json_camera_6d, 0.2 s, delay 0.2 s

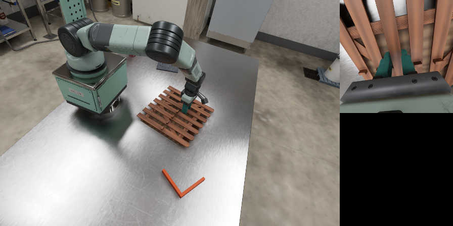R 90 -22 1027, -12 65 75, -55 58 -59, 27. Camera 773, 12 -65 -75
{"arm": {"position": [0.090, -0.022, 1.027], "rotation": [0.823, 0.488, -0.290, -0.555, 0.582, -0.594], "gripper": 0.027}}

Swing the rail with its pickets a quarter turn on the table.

{"arm": {"position": [0.095, -0.034, 1.038], "rotation": [0.633, 0.633, -0.446, -0.764, 0.420, -0.489], "gripper": 0.000}}
